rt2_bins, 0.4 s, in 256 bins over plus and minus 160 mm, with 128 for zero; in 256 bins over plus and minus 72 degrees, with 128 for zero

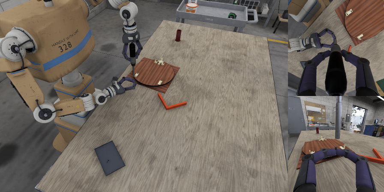R 405 82 104, 50 87 0, 87 -50 0, 0, tips 0 -7 130, 0 6 130. L 404 78 266, 5 -2 -100, 61 79 2, 23, tips 0 20 146, 0 -20 146. Base. Camera 762 -677 824, -25 65 -71, 93 37 1

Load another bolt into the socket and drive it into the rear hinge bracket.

0 129 126 139 128 128 128 255 128 128 128 128 128 128 128 128 128 128 128 128 238 128 128 128 128 128 128 128 128 128
